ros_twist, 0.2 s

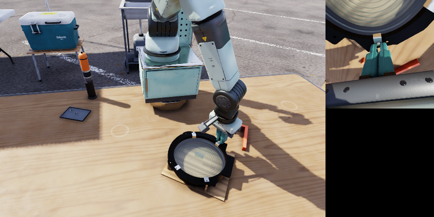R 368 128 69, -14 18 -97, -87 -49 3, 6. Camera 814 -186 591, -77 16 -62, 18 98 2

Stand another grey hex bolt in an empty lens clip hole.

twist: {linear: {x: -0.002, y: 0.006, z: -0.002}, angular: {x: -0.30, y: -0.06, z: 0.01}}
gripper: {position: 0.000}
